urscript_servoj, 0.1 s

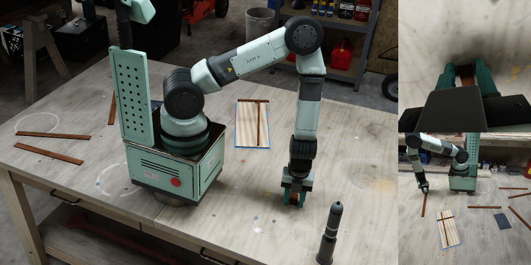R joints 58 57 -19 125 92 16 7, 93 -375 15, 0 0 -100, -21 98 0, 37. Camera -927 -554 1003, 72 37 -58, 45 -89 -1
servoj([1.0174, 0.9930, -0.3257, 2.1832, 1.6050, 0.2741, 0.1258])
rq_move(154)

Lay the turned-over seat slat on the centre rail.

servoj([1.0095, 0.9906, -0.3222, 2.1840, 1.6022, 0.2707, 0.1381])
